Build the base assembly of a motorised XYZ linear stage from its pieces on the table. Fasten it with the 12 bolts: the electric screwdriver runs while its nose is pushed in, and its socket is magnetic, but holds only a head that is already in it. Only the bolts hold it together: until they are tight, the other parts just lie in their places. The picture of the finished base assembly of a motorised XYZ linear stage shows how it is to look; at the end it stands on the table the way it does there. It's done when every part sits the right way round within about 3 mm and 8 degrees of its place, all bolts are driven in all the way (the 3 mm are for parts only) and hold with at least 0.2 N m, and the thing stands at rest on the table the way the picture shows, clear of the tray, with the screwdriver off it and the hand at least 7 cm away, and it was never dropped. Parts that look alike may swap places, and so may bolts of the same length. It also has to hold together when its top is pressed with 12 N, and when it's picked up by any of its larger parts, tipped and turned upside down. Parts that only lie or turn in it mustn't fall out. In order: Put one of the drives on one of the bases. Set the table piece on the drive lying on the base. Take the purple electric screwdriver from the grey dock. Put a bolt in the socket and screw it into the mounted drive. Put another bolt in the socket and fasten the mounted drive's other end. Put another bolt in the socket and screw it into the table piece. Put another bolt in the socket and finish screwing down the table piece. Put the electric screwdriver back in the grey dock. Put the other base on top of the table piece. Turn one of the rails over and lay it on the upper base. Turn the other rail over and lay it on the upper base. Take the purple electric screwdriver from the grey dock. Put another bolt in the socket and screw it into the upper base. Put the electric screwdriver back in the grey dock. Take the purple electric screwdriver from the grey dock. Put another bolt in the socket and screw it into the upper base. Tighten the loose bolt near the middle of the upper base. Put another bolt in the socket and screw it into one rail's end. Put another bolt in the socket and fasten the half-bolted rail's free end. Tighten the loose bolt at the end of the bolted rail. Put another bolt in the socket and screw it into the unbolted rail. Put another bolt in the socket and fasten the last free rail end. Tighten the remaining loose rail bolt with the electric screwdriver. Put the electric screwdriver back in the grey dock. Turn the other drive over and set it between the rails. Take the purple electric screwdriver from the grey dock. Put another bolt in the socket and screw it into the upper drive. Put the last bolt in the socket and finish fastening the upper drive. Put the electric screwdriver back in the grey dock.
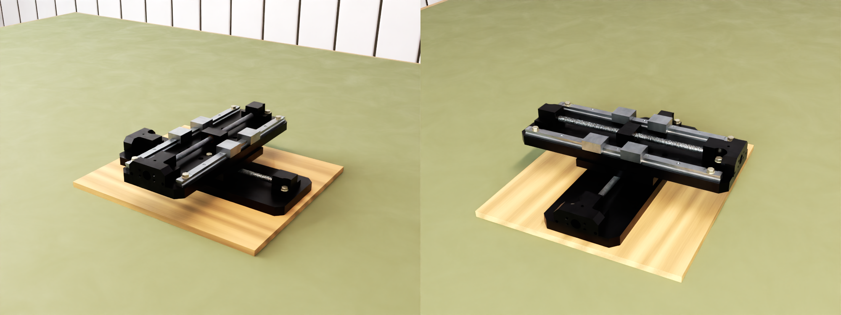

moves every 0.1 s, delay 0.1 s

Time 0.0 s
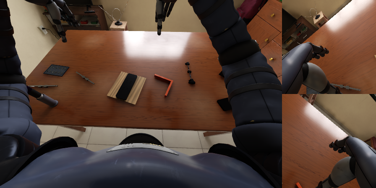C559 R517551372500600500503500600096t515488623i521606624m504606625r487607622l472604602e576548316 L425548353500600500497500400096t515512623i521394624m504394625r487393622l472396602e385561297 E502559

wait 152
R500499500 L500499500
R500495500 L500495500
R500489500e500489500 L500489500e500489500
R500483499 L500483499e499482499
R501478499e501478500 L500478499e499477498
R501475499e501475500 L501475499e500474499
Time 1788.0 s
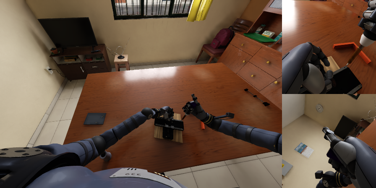C550 R557611319406473481484488598000t567595578i521533575m505529564r489527558l473535568e629574254 L555654326572561468459500409003t517466606i518440608m506456574r490460566l478461560e443628274 E509550

hold
hold
hold
hold
hold
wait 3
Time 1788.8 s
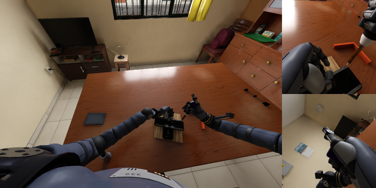C550 R557611319406473481484488598000t567595578i521533575m505529564r489527558l473535568e629574254 L555654326572561468459500409003t517466606i518440608m506456574r490460566l478461560e443628274 E509550

hold
hold
hold
hold
hold
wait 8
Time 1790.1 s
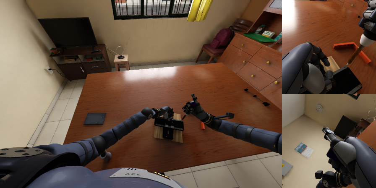C550 R557611319406473481484488598000t567595578i521533575m505529564r489527558l473535568e629574254 L555654326572561468459500409003t517466606i518440608m506456574r490460566l478461560e443628274 E509550

hold
hold
hold
hold
hold
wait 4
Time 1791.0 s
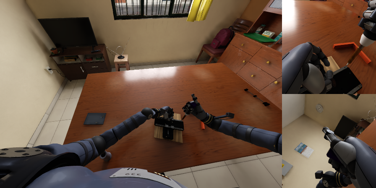C550 R557611319406473481484488598000t567595578i521533575m505529564r489527558l473535568e629574254 L555654326572561468459500409003t517466606i518440608m506456574r490460566l478461560e443628274 E509550

hold
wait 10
R497502500e498499504
R495505500
R495505500
hold
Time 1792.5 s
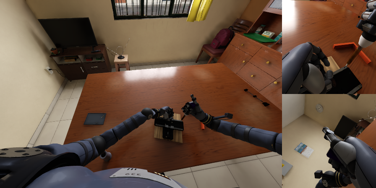C550 R557612319406473481484488598000t567595578i521533575m505529564r489527558l473535568e628575256 L555655326572561468459500409003t517466606i518440608m506456574r490460566l478461560e443628274 E509550

R499499500500500499500
hold
hold
hold
R500500500
hold
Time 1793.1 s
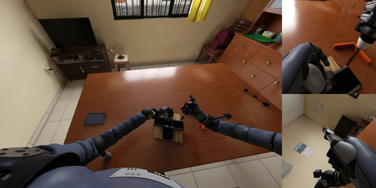C550 R556613319406473481484488598000t567595578i521533575m505529564r489527558l473535568e628576256 L555655326572561468459500409003t517466606i518440608m506456574r490460566l478461560e443628274 E509550

hold
hold
hold
hold
hold
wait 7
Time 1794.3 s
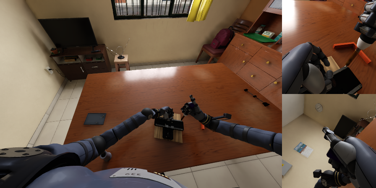C550 R556613319406473481484488598000t567595578i521533575m505529564r489527558l473535568e628576256 L555655326572561468459500409003t517466606i518440608m506456574r490460566l478461560e443628274 E509550

hold
hold
hold
hold
hold
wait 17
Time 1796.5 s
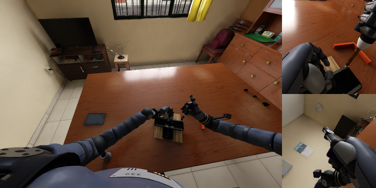C550 R556613319406473481484488598000t567595578i521533575m505529564r489527558l473535568e628576256 L555655326572561468459500409003t517466606i518440608m506456574r490460566l478461560e443628274 E509550

hold
hold
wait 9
R500500499
R500501499
R500502500
